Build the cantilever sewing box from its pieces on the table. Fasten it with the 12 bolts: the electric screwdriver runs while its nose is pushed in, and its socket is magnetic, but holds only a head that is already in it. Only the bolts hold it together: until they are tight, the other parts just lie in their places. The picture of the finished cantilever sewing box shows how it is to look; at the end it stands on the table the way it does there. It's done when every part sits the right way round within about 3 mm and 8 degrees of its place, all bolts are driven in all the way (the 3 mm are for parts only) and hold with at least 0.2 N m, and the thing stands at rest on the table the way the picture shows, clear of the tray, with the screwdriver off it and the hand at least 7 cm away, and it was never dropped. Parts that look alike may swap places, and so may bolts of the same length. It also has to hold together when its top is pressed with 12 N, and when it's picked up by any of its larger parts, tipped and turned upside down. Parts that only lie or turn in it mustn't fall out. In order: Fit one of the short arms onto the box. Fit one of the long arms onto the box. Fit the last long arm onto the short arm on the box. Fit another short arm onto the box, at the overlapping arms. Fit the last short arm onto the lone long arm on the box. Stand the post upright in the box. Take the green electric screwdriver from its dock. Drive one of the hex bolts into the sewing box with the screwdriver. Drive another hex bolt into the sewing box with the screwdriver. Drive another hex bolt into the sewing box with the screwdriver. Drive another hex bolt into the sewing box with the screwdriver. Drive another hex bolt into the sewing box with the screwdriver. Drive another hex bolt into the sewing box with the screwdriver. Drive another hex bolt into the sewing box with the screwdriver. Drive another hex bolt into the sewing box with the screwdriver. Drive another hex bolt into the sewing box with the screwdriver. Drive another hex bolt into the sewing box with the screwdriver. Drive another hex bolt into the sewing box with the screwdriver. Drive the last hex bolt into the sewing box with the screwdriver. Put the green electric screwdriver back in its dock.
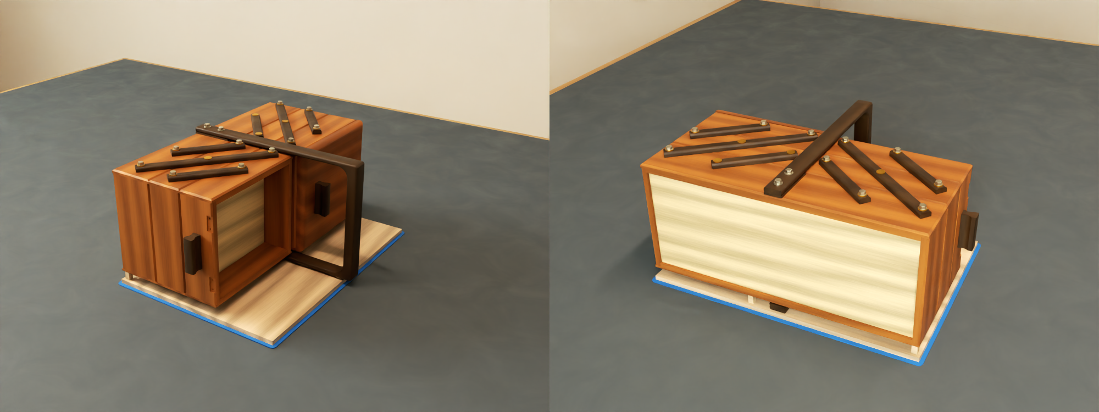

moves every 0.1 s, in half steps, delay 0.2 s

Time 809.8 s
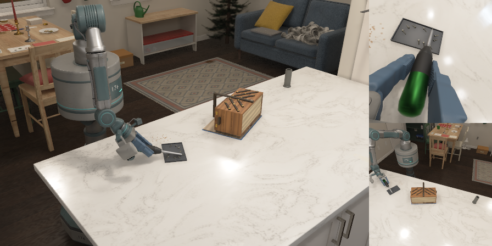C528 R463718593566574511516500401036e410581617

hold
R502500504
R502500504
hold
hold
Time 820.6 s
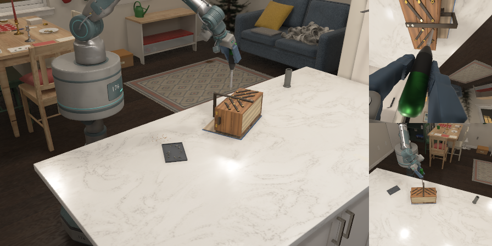C528 R554646689536584540427499568036e453543687

R502522504
hold
hold
hold
hold
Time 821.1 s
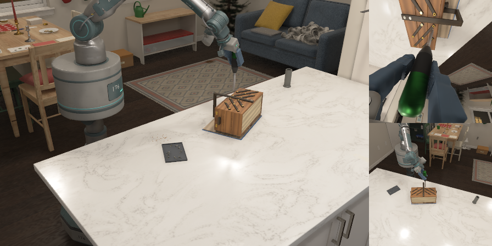C528 R556652692535584541425500566036e456546688

hold
hold
hold
hold
hold
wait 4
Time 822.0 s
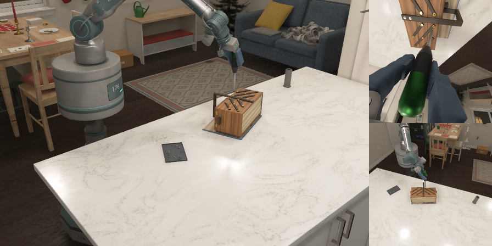C528 R556652692535584541425500566036e456546688

hold
hold
hold
hold
hold
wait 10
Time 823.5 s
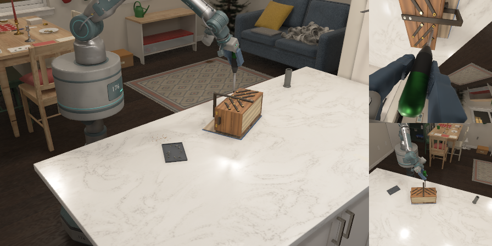C528 R556652692535584541425500566036e456546688

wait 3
R496498499
R494502498
R495506496
R495508496
R495508496
R494504498
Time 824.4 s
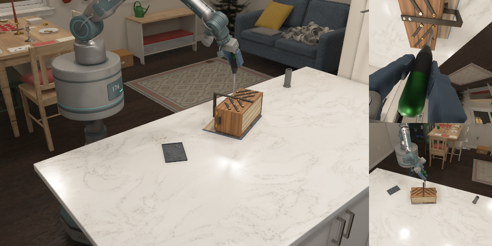C528 R556653691535584541425500566036e456547687

R496502499
R497502500
R497502500
hold
hold
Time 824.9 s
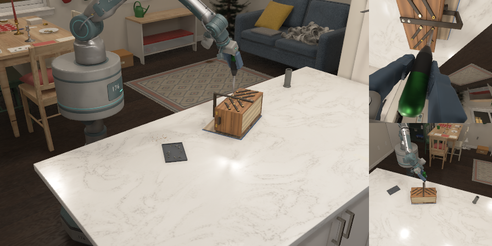C528 R556656691535584541425500566036e457548687

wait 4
R497500500
R497504500
R497508500
R497508500
R496510499
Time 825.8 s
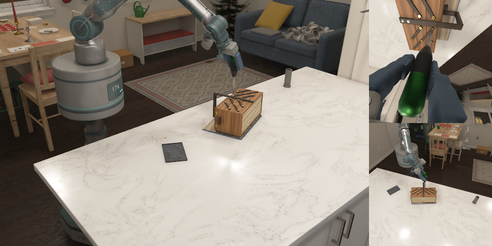C528 R556657691535584541425500566036e457548687

hold
R498508499499500502500
hold
hold
R496506499
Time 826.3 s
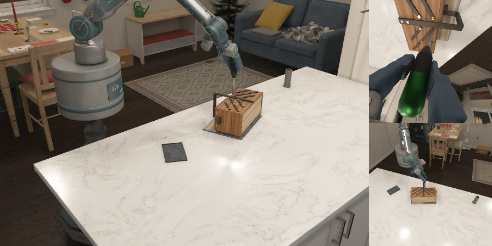C528 R556658691535584541425500566036e458549687

R496508499
hold
hold
hold
hold
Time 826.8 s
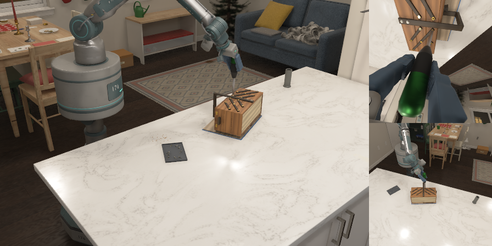C528 R556658691535584541425500566036e458549687

hold
R497508500
hold
hold
hold
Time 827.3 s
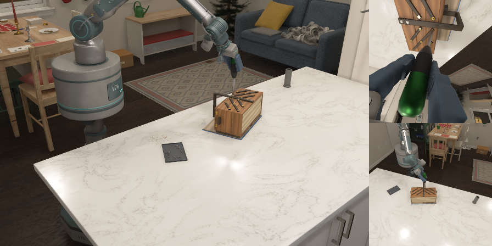C528 R556658691535584541425500566036e458549687

hold
R496508499
hold
hold
hold
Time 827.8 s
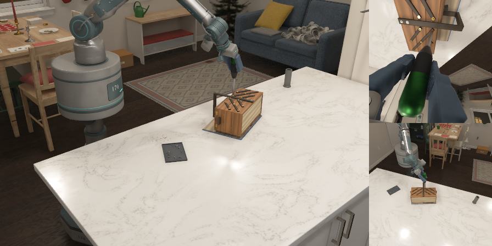C528 R556659691535584541424500566036e458549687

hold
hold
hold
R498508499
hold
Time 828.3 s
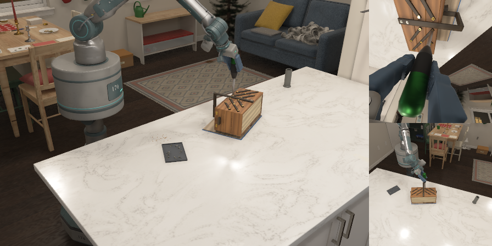C528 R556659691535584541424500566036e458549687

hold
R496506499
hold
hold
R496508499
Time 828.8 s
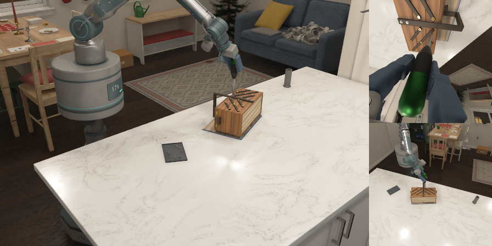C528 R556659691535584541424500566036e458550687

hold
hold
hold
hold
hold
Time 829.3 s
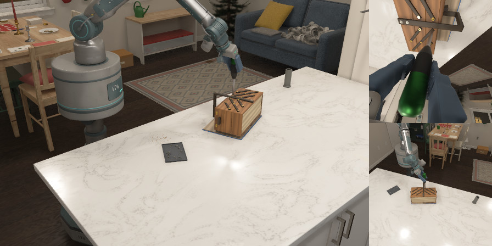C528 R556659691535584541424500566036e458550687

hold
R497508500
hold
hold
hold
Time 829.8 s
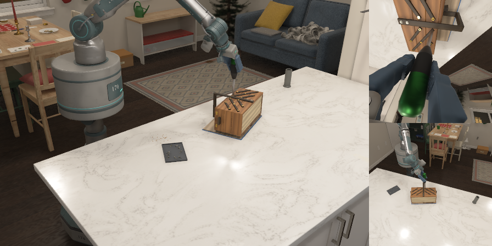C528 R556659691535584541425500566036e458550687

hold
R497506498
hold
hold
hold
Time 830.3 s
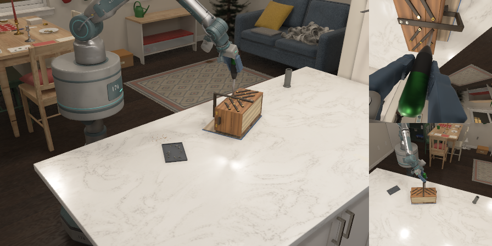C528 R556659691535584541424500565036e458550686

hold
hold
hold
hold
hold
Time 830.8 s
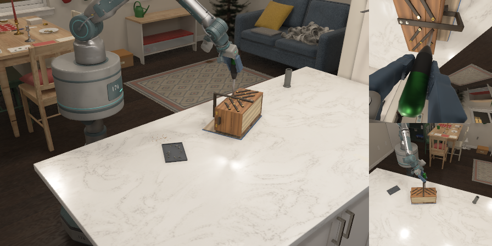C528 R556659691535584541424500566036e458550686

hold
hold
hold
hold
hold
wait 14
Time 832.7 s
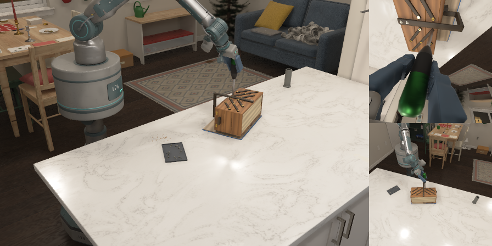C528 R556659691535584541424500566036e458550686

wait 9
R497500498
R497494498
R497490498
R497486498
R495470494
R488452489498498499500
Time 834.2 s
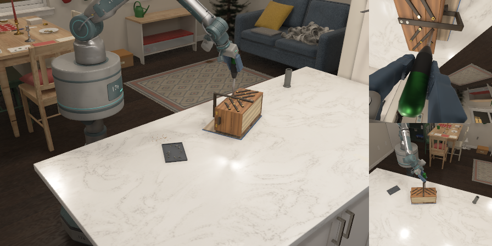C528 R556658691535584541424499566036e458549687

R465454467498496499500
R441472445498492499500
R426490428500486500500
R417500427500480500500
R416508426500478500500
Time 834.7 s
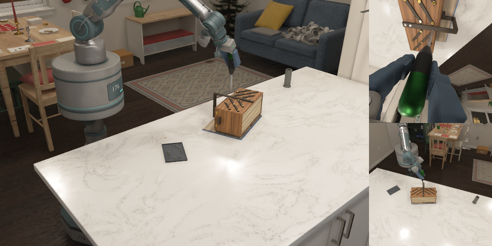C528 R548651683534585541422501563036e451543682

R414514425500478500500
R415518423499478502500
R418522422499476502500
R420524424499476502500
R418526425500476500500
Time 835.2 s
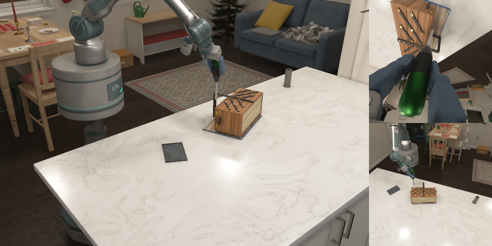C528 R528654664526584547412500547036e445543670

R420526426500476500500
R420528426499476502500
R423530426497476500500
R422532428497478500500
R423534429498478499500
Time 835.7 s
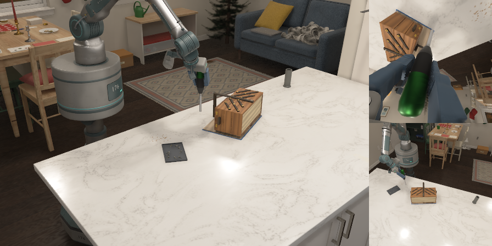C528 R508662645515584552404500528036e441548657

R422538430500476500500
R425548433499476502500
R430556436497480500500
R443560449497484500500
R457562464498490499500
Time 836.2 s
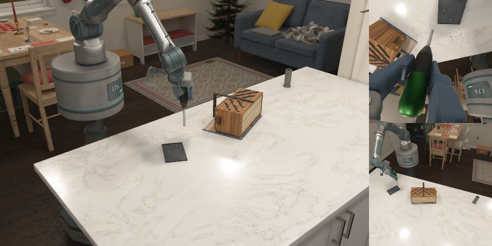C528 R489673626505584554400500508036e437557645

R477558481500494500500
R489548495
R497528500
hold
R499496502
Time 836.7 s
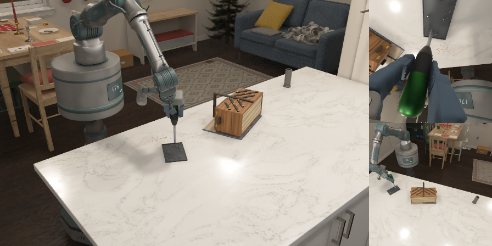C528 R482687619501584554400500502036e438567638

hold
hold
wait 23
R503498502
R510502503
R518506503
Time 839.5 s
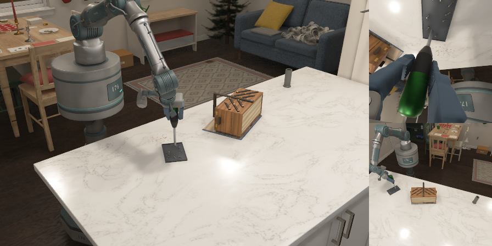C528 R482688619501584554400500502036e438568638

R518508503
R513510502
R506510502498500499500
R500508503
hold
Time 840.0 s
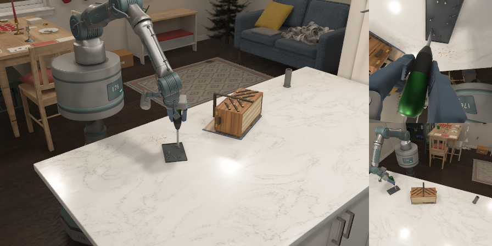C528 R486691619501584554400500502036e440571638

hold
hold
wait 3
R498498503500508500500
R498498506500520500500
R498498509500534500500
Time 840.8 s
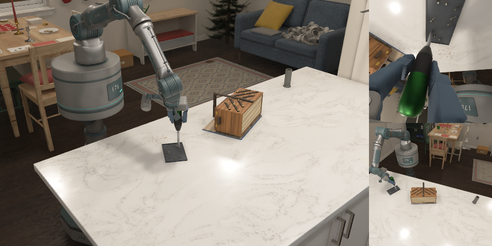C528 R486692619502584554400501502036e440571638

R502498511500544500500
R505498511500550500500
R503498512500552500500
R505498511502554501500
R503498510502554501500
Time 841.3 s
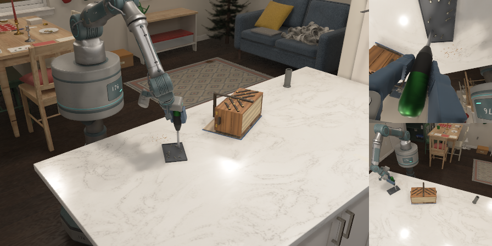C528 R487692621520585549407501536036e435564638

R503498510502554501500
R506496509500552500500
R506498509502552501500
R507498508502552501500
R505498506500546500500
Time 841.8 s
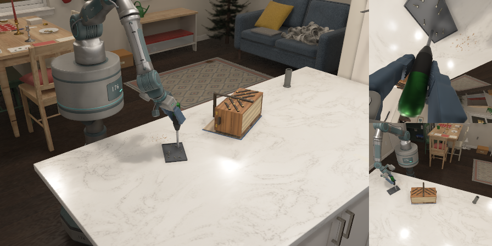C528 R488692623541584535433501575036e431556641

R504498505500538500500
R502498504502524501500
R500498503502512501500
hold
R498498503
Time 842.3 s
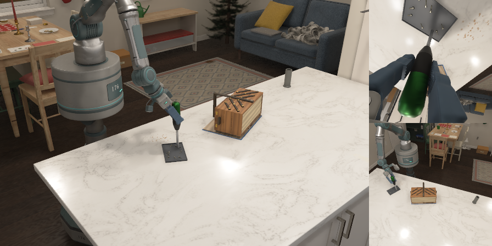C528 R490692624550584520461501592036e431552644

hold
hold
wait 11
R499490502502502501500
R500478497504508501500
R502472491507516500500
